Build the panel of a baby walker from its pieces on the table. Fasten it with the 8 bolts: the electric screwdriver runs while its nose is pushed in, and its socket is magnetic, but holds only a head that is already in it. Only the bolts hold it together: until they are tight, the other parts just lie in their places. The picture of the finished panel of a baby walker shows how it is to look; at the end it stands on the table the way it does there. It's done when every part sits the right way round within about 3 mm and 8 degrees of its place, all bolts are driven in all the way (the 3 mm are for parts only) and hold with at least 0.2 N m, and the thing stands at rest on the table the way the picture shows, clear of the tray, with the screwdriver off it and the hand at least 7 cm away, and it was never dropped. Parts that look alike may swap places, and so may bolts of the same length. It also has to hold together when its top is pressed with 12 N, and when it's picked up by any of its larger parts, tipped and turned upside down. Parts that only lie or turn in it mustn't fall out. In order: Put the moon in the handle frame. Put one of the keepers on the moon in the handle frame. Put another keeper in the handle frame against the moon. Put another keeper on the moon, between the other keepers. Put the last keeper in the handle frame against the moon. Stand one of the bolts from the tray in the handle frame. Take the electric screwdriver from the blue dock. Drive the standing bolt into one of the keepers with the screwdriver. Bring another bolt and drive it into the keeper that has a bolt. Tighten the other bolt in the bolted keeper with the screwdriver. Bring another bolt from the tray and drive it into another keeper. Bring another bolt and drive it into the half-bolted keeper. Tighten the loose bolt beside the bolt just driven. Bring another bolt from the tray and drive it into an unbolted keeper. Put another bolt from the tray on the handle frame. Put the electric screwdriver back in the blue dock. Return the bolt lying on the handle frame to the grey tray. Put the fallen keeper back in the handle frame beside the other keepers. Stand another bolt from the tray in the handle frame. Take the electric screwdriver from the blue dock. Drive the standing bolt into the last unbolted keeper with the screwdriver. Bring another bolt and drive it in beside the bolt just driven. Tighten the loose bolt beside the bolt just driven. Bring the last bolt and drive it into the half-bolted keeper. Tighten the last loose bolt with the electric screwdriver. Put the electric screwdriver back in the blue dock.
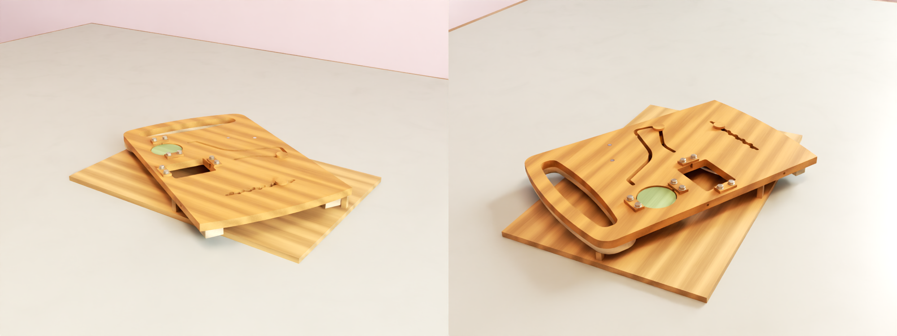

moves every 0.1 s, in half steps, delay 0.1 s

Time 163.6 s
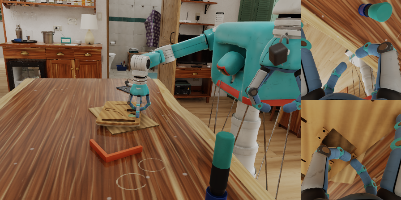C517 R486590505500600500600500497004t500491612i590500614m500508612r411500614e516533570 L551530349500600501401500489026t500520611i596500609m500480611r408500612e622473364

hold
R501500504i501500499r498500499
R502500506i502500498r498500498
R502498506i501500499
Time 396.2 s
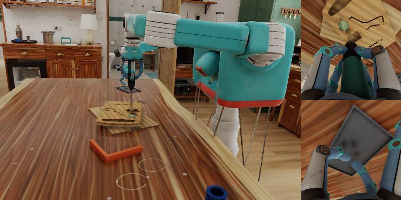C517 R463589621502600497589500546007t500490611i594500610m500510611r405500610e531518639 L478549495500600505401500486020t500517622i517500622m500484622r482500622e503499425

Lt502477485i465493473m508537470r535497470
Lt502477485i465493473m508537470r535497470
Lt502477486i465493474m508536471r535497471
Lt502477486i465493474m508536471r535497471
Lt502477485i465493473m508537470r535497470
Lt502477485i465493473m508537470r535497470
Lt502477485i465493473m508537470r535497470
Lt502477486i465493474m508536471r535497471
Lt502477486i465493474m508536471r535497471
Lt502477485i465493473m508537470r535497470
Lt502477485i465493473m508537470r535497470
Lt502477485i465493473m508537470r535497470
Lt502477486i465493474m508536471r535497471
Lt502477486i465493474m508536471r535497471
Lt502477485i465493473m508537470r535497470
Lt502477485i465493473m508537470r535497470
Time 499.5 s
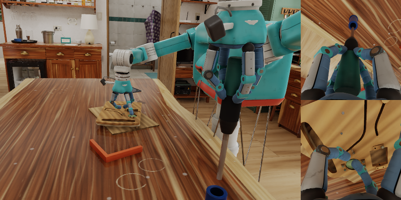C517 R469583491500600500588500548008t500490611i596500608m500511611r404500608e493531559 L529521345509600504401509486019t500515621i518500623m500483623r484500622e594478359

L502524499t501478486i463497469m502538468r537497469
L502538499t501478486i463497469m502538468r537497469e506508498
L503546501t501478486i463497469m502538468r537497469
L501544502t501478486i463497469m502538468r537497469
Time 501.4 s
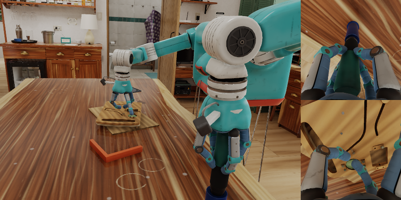C517 R469583491500600500588500548008t500490611i596500608m500511611r404500608e493531559 L529553345509600504401509486019t500515621i518500623m500483623r484500622e592480358

L502496499t501478486i463497468m503538468r537497469
L502500499t501478486i463497468m503538468r536497469
L502504499t501478486i463497468m503538468r537497469
L502494499t501478486i463497468m503538468r537497469
Lt501478486i463497468m503538468r537497469
Lt501478486i463497468m503538468r536497469
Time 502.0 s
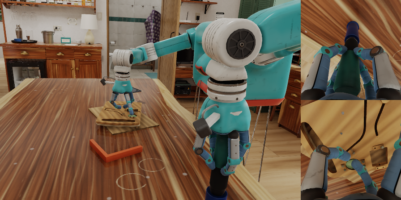C517 R469583491500600500588500548008t500490611i596500608m500511611r404500608e493531559 L529554345509600504401509486019t500515621i518500623m500483623r484500622e592480357

Lt501478486i463497468m503538468r536497469
Lt501478486i463497468m503538468r536497469
Lt501478486i463497468m503538468r536497469
Lt501478486i463497468m503538468r536497469
Lt501478486i463497468m503538468r536497469
Lt501478486i463497468m503538468r536497469
Lt501478486i463497468m503538468r536497469
Lt501478486i463497468m503538468r536497469
Lt501478486i463497468m503538468r536497469
Lt501478486i463497468m503538468r536497469
L502496499t501485492i472498482m502528482r527498482
Lt500496498i493499497m501508497r507499497
Lt500501500i501500500m500499500r499500500
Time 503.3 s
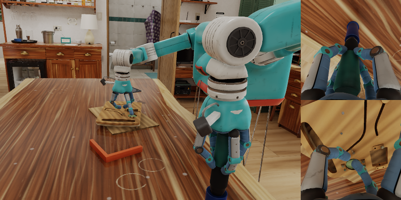C517 R469583491500600500588500548008t500490611i596500608m500511611r404500608e493531559 L529554345509600504401509486019t500515621i518500623m500483623r484500622e592480358

Lt500502500i503500500m500498500r497500500
Lt500503500i504500500m500497500r497500500
Lt500505500i505500500m500494499r495500500
Lt500515501i513500500m500485499r486500501
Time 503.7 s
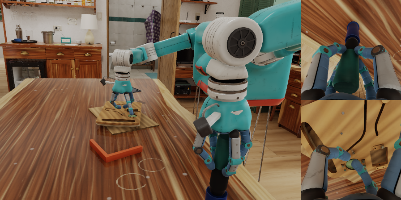C517 R469583491500600500588500548008t500490611i596500608m500511611r404500608e493531559 L529554345509600504401509486026t500518622i521500623m500479624r481500622e592480358

Lt500522501i520500500m500479499r479500501
Lm500484500
hold
hold
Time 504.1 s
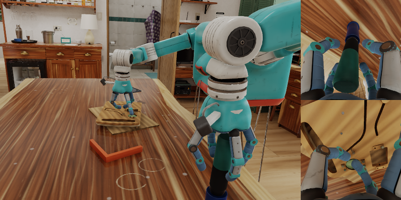C517 R469583491500600500588500548008t500490611i596500608m500511611r404500608e493531559 L529554345509600504401509486066t500540623i539500624m500461623r462500623e592480358

hold
hold
Lr499500500
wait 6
L500492500
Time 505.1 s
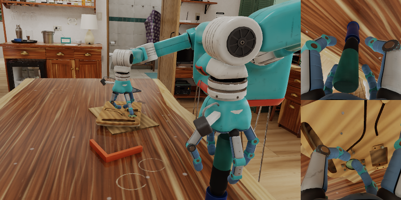C517 R469583491500600500588500548008t500490611i596500608m500511611r404500608e493531559 L529554345509600504401509486069t500542623i542500623m500459623r459500623e592480358

L500478500
L503458501
L503438501
L503424501
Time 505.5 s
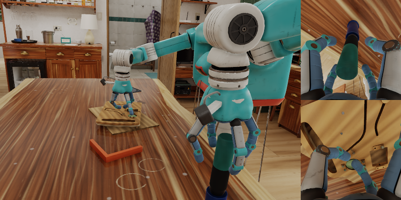C517 R469583491500600500588500548008t500490611i596500608m500511611r404500608e493531559 L529548345509600504401509486069t500542623i542500623m500459623r459500623e593480358

L503420501
L500422500
L502430499
L502442499
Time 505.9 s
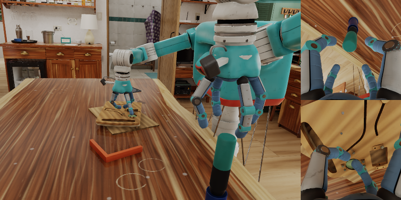C517 R469583491500600500588500548008t500490611i596500608m500511611r404500608e493531559 L528531345508600504401509486069t500542623i542500623m500459623r459500623e595478359

L502458499
L500474500
L501488502
hold
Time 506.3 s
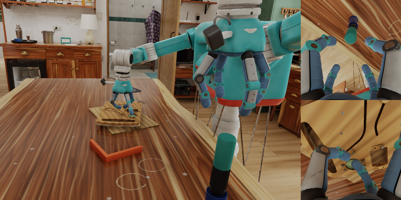C517 R469583491500600500588500548008t500490611i596500608m500511611r404500608e493531559 L529524345508600504401509486069t500542623i542500623m500459623r459500623e595478359

hold
hold
hold
hold
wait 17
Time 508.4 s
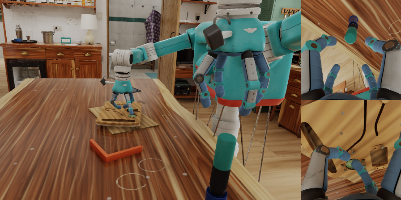C517 R469583491500600500588500548008t500490611i596500608m500511611r404500608e493531559 L529524345509600504401509486069t500542623i542500623m500459623r459500623e595478359

hold
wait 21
R502498499500498500500
R503498501500486500500
R505496503500472500500
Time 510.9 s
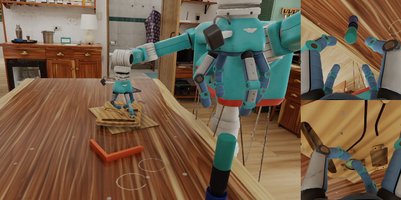C517 R469583491500600500587500549008t500490611i596500608m500511611r404500608e493531559 L529524345509600504401509486069t500542623i542500623m500459623r459500623e595478359

R506494504500456500500
R508494506500440500500
R510494505500432500500
R511494507500432500500
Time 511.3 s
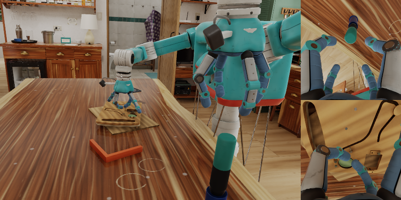C517 R471583492500600500557500582008t500490611i596500608m500511611r404500608e492529561 L529524345509600504401509486069t500542623i542500623m500459623r459500623e595478359

R508494506500432500500
R508494506500432500500
R508494506500432500500
R508494506500434500500
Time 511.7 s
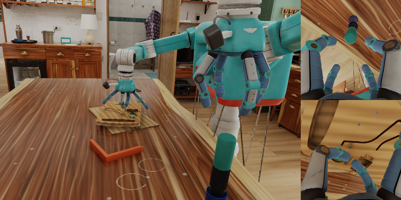C517 R472583493500600500509500600008t500490611i596500608m500511611r404500608e491527563 L529524345509600504401509486069t500542623i542500623m500459623r459500623e595478359

R508496506500438500500
R508496504500446500500
R506496504500462500500
R505496503500478500500
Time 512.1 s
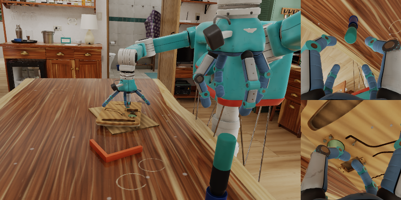C517 R473582494500600500472500596008t500490611i596500608m500511611r404500608e490525564 L529524345509600504401509486069t500542623i542500623m500459623r459500623e595478359

R503496501500488500500
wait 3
R502496499
hold
hold
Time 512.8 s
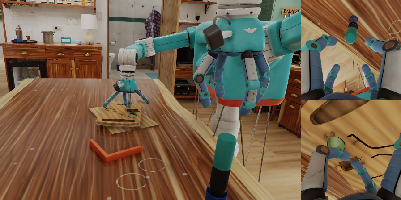C517 R474582494500600500465500594008t500490611i596500608m500511611r404500608e490525564 L529524345509600504401509486069t500542623i542500623m500459623r459500623e595478359

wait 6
R500498500500498500500
R497504497500492500500
R491512490500484500500
R483518487500476500500
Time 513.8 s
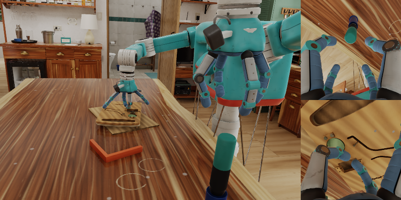C517 R473584493500600500459500591008t500490611i596500608m500511611r404500608e490525563 L529524345509600504401509486069t500542623i542500623m500459623r459500623e595478359

R480522485500472500500
R486524490498480501500
R494520496
R499512498500498500500
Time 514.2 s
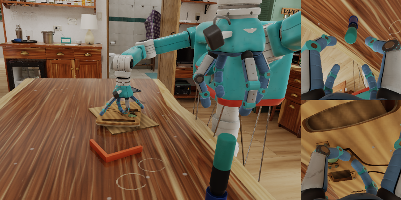C517 R469589491500600500447500585008t500490611i596500608m500511611r404500608e491526560 L529524345509600504401509486069t500542623i542500623m500459623r459500623e595478359

R502506499 L502496499
R502504499
R503502501
hold
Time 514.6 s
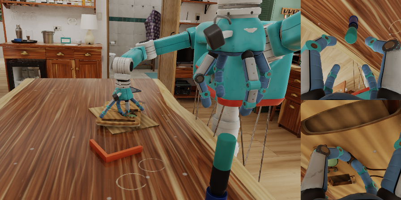C517 R469591491500600500446500584007t500490611i596500608m500511611r404500608e492527559 L529524345509600504401509486069t500542623i542500623m500459623r459500623e595478359

Rt500499501
hold
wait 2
Rm500501501
Rt500504501m500496501
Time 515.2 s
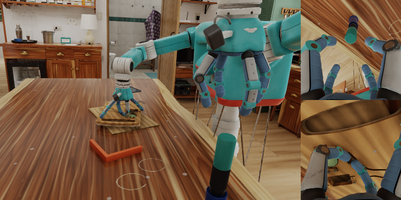C517 R470591491500600500446500584007t500490610i596500608m500510610r404500608e492528559 L529524345509600504401509486069t500542623i542500623m500459623r459500623e595478359

hold
R500502500t500504501m500496501
Rt500504500m500496500
Rt500500501m500499500
